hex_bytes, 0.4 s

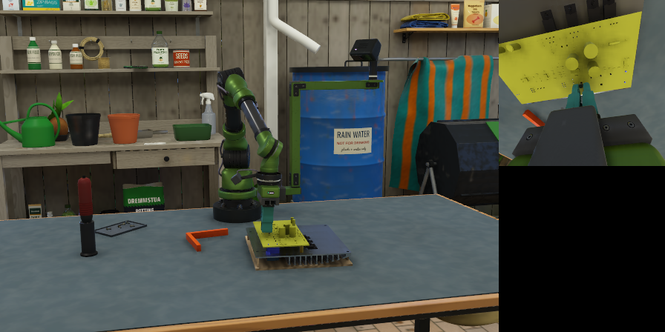R 42 430 1481, -5 100 0, 10 0 -99, 8. Camera 510, 0 17 99, 100 1 0

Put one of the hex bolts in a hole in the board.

8078048367ED7EA7FFFFC
